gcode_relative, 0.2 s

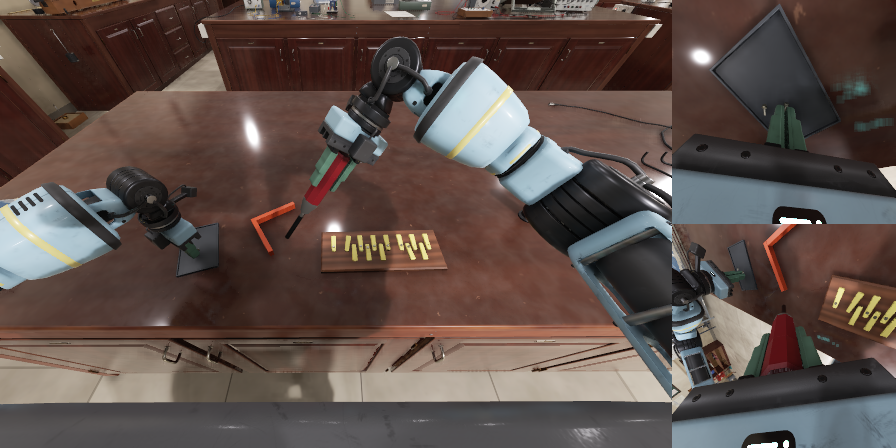R 551 20 221, -22 55 -81, 31 -75 -59, 33. L 525 364 15, 0 0 -100, -50 -87 0, 2. Base. Head 0 50. Camera 205 0 506, 64 0 -77, 0 -100 0

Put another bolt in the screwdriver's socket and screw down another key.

T1 G91 G1 X0.0 Y0.0 Z0.0 A0.0 B0.0 C0.0 S0.0
T2 G91 G1 X0.0 Y0.0 Z0.0 A0.0 B0.0 C0.0 S0.4
